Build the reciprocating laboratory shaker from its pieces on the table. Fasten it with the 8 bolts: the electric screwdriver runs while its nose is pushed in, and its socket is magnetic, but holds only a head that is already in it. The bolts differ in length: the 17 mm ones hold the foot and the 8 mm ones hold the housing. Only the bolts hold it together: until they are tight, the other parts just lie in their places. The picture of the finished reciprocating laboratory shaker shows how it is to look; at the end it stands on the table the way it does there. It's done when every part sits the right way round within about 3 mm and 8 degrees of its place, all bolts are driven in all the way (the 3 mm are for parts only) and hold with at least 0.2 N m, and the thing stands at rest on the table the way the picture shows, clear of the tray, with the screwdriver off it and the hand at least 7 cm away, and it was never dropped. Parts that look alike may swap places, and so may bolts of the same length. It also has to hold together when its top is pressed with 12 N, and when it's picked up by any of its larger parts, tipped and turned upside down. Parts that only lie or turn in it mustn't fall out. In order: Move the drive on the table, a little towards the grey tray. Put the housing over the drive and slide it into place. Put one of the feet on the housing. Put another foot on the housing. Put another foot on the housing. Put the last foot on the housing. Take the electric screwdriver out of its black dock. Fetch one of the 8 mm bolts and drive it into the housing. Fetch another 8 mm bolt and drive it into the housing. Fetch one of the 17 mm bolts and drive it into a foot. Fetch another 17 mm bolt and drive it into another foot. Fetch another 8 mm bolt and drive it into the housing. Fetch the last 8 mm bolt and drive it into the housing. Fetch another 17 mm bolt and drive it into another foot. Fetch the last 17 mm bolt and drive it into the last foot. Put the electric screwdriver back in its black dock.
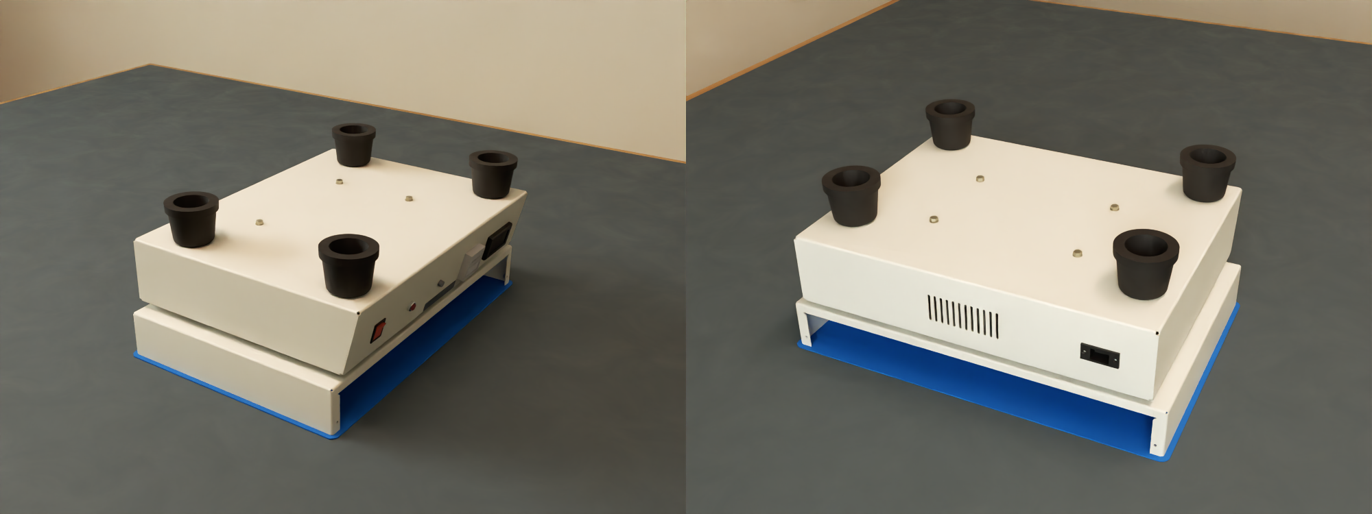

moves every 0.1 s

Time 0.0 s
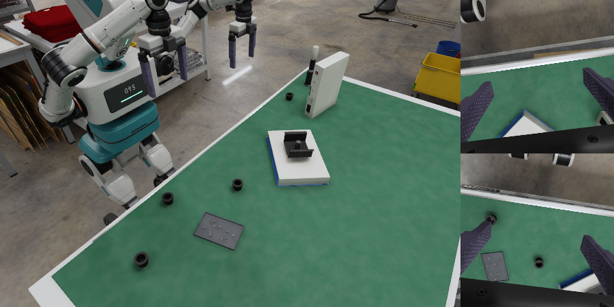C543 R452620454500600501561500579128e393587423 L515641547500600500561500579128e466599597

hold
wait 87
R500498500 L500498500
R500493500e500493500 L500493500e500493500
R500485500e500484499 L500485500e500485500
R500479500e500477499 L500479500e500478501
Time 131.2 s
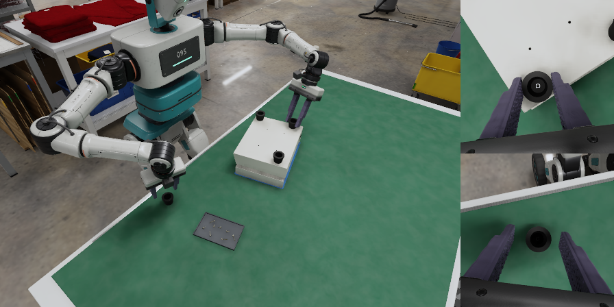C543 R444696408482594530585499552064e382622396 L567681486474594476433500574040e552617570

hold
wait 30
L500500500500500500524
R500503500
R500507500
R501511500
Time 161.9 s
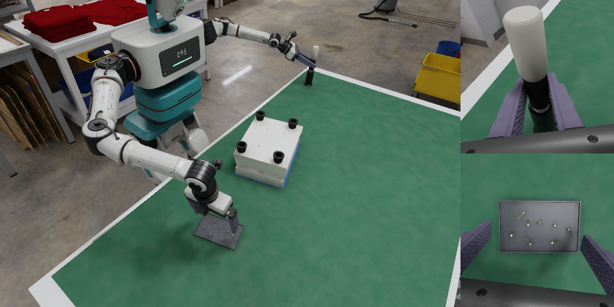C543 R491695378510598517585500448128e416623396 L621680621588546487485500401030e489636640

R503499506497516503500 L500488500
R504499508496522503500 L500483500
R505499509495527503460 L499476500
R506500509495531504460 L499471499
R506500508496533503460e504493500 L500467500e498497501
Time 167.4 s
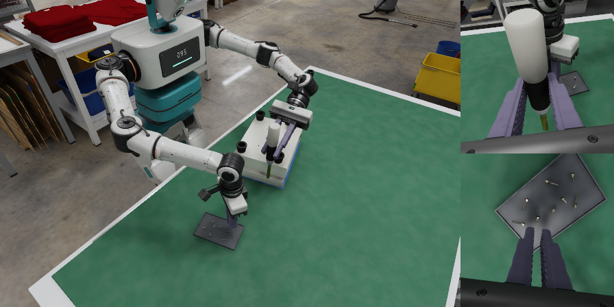C543 R504701378501600501465499594010e432625401 L532649406452546426416500554030e541624527

hold
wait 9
R500501500
R499503500
R499507500
R498511499
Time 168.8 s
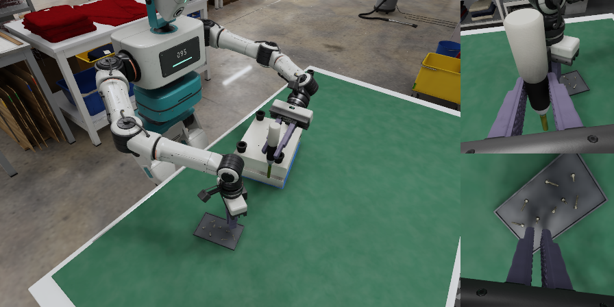C543 R503703378501600501465499594010e432625401 L532649406452546426416500554030e541624527

R498513499
R499513500
R500512501
R500509500
R501506500
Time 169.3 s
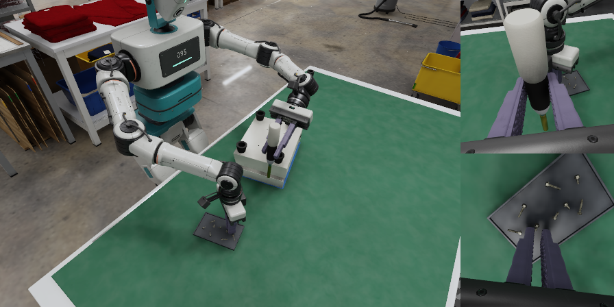C543 R503710378501600501465499594010e432628402 L532649406452546426416500554030e541624527

R501504500
hold
R500502501
R500502501500500500490
hold
hold
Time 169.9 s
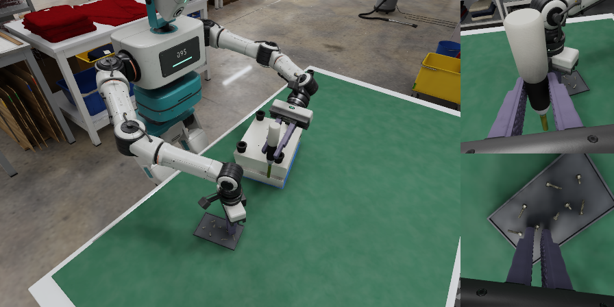C543 R503710378501600501465499594005e433629402 L532649406452546426416500554030e541624527

hold
hold
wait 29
R500501501
R500497501
R500493501
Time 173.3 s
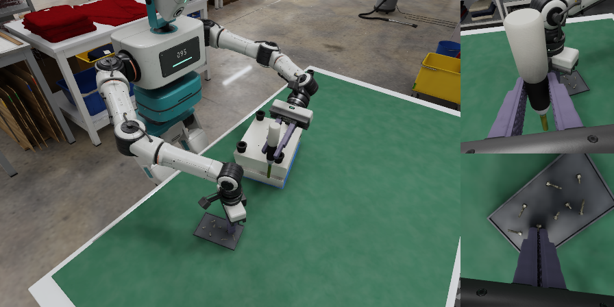C543 R503710378501600501465499594002e433629402 L532649406452546426416500554030e541624527

R501488503500497498500
R503486506501492497500
R505488510501486496500
R507492516501480495500
R509495520501475493500
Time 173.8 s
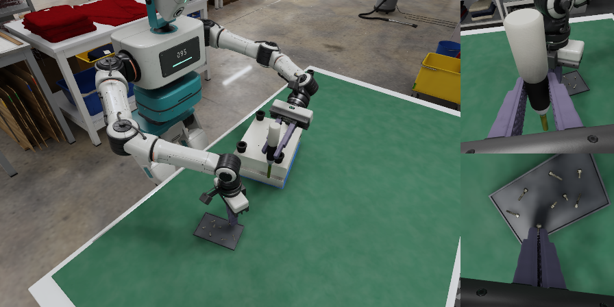C543 R505704382507600503446501584002e428626400 L532649406452546426416500554030e541624527

R511498523501471492500
R511500523500470491500
R511500522500470490500
R511498521500470490500
R511498520499470489500
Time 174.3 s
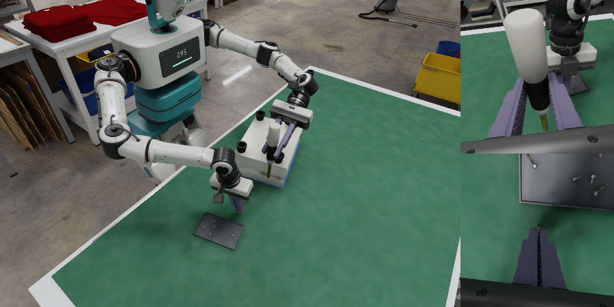C543 R511703395520597511410514542002e424629398 L532649406452546426416500554030e541624527

R512498518498470488500
R511497517498470487500
R511497515497471487500
R512495514496472486500
R511495512496472485500
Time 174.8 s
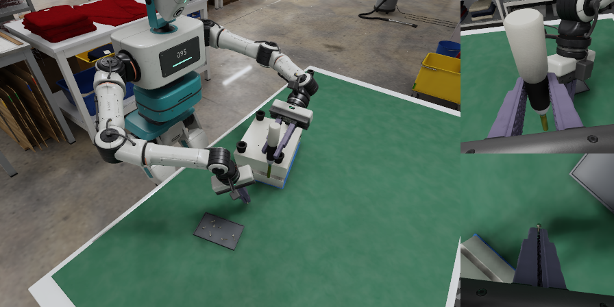C543 R517702403533592520407535492002e420633398 L532649406452546426416500554030e541624527

R511494510496472483500
R511494509494474482500
R511494508493475482500
R511493507492475481500
R511492505492476479500
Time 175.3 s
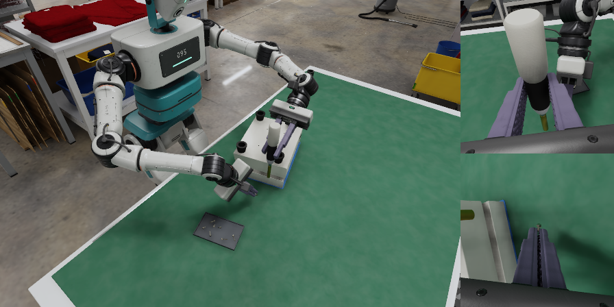C543 R525698409550580533444559442002e416638398 L532649406452546426416500554030e541624527

R511492504491478478500
R511492503490480478500
R510491501488482477500
R510491500487483476500
R509491499486485475500
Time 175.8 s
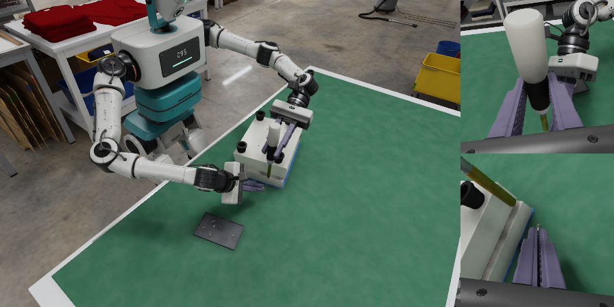C543 R531693410567562541498557418002e412646400 L532649406452546426416500554030e541624527

R509491498485487475500
R508491497483489475500
R508491496482492474500
R507492496482495476500
R505493496484497480500
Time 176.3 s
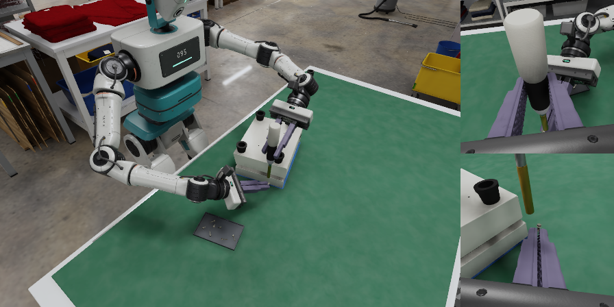C543 R535688408584538538533520408002e407657405 L532649406452546426416500554030e541624527

R504494497488499484500
R503497498491500489500
R501498499495500494500
hold
hold
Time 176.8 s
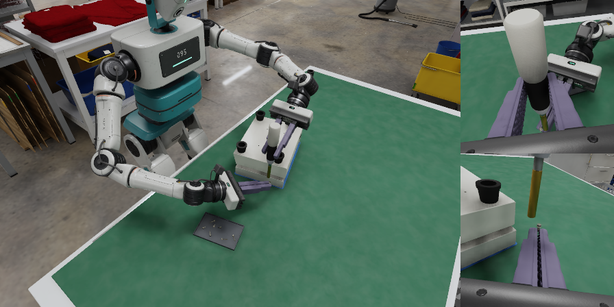C543 R536686407590528534536500407002e405662409 L532649406452546426416500554030e541624527

hold
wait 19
R500500501499500500509
R499499503
R498498504
R497497504
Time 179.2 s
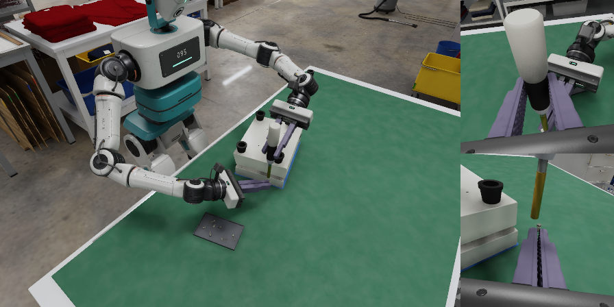C543 R536686408590528534536500407002e404662409 L532649406452546426416500554030e541624527

R497495504
R498494504501499499500
R499493503502499497509
R500493501503500494500
R500494501503500491500
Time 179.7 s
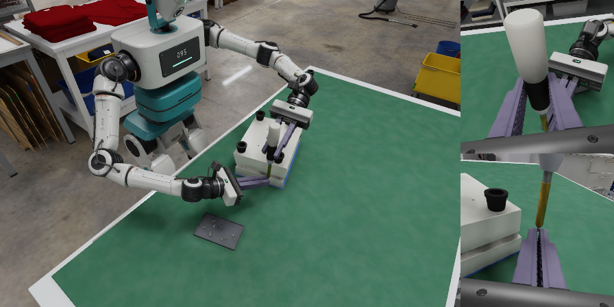C543 R535683410591523536536501407002e402663409 L532649406452546426416500554030e541624527

R501494501503500490500
R501494501503500491500
R501493500503500493500
R501493500502500495500
R500493500
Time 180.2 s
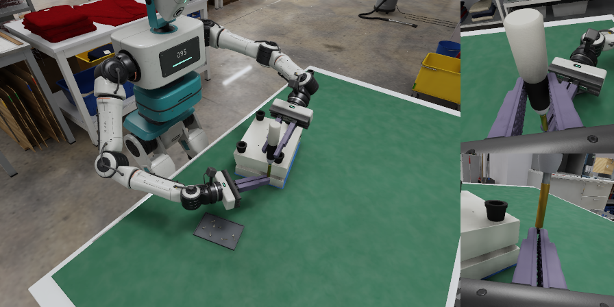C543 R535681410593509536536500407003e404669415 L532648406452546425416500554030e541624527

R500494501501500496500
R501495501503500493500
R501498501503500492500
R501502501
R500504501
